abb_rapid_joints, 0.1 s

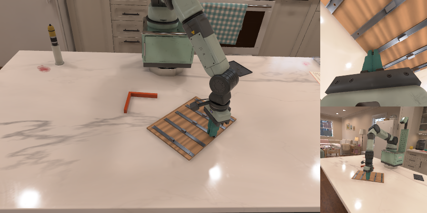R joints 0 70 30 83 -47 40 -59, 525 148 25, 1 1 -100, -94 -33 -1, 4. Camera 1155 -93 649, -78 5 -62, 3 100 4
MoveAbsJ [0.2,69.6,30.2,82.7,-46.5,40.2,-59.1], vmax, fine, tool0;
g_MoveTo 4.5;

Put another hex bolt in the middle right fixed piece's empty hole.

MoveAbsJ [-3.2,68.0,24.5,82.7,-38.9,37.7,-36.5], vmax, fine, tool0;
g_MoveTo 0.0;
